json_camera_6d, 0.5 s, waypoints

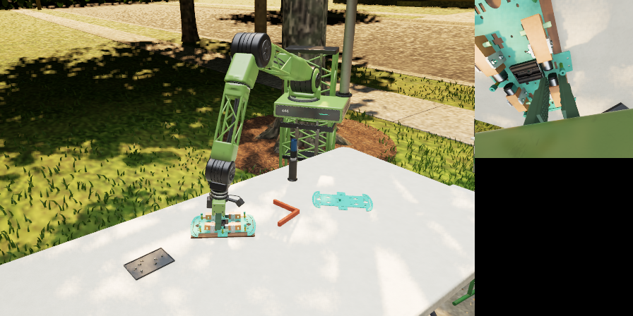R -74 266 1493, -6 91 41, 1 41 -91, 18. Base. Camera 1641, -2 -91 -41
{"arm": {"position": [-0.074, 0.266, 1.493], "rotation": [0.998, 0.050, 0.028, 0.005, 0.411, -0.912], "gripper": 0.018}, "base": [0.000, 0.000, 0.000]}

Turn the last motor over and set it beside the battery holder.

{"arm": {"position": [-0.074, 0.266, 1.494], "rotation": [0.998, 0.051, 0.029, 0.005, 0.411, -0.912], "gripper": 0.008}, "base": [0.000, 0.000, 0.000]}
